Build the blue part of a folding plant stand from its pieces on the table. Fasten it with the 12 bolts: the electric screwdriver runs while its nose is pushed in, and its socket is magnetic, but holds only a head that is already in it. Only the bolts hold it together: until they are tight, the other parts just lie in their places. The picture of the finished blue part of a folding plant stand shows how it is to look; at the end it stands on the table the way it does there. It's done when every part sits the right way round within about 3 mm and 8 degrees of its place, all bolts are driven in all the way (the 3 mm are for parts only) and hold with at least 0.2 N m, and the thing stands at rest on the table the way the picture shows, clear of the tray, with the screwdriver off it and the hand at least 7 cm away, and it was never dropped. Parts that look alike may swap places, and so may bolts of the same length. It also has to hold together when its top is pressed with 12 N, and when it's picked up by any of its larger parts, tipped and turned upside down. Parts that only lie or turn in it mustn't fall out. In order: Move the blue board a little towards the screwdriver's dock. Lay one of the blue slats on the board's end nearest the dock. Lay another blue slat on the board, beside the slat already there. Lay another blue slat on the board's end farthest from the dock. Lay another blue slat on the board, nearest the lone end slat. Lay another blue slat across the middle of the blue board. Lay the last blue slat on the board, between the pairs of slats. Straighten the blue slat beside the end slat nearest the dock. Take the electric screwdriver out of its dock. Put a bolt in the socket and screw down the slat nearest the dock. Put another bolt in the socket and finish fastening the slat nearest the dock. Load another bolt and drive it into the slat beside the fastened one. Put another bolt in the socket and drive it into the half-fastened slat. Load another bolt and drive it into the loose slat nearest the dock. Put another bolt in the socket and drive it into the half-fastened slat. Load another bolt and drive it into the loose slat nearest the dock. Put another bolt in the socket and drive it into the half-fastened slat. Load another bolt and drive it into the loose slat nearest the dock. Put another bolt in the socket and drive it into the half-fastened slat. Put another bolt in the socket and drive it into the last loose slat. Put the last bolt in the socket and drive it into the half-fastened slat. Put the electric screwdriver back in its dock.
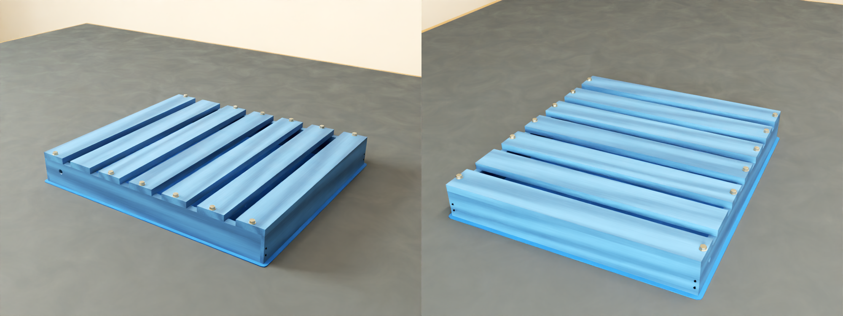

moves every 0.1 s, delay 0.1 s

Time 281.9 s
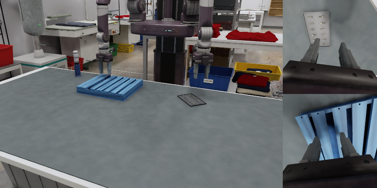C523 R439616616500600500590500457050e447490627 L578602551500600500599500511049e579478574

R494504504500501500500
R497504502
R500503501
hold
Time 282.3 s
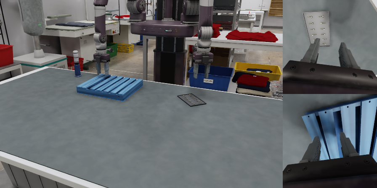C523 R437618618501600501590500456050e446492628 L578602552500600500599500511049e579478574

hold
hold
hold
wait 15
R500499500500500500460
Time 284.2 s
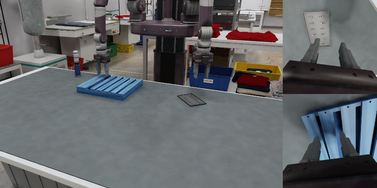C523 R437618618501600501590500456050e446492628 L578602552500600500599500511049e579478574

R499499499500500500460
R498500497500500500460
R496501493500500500486
R495501489
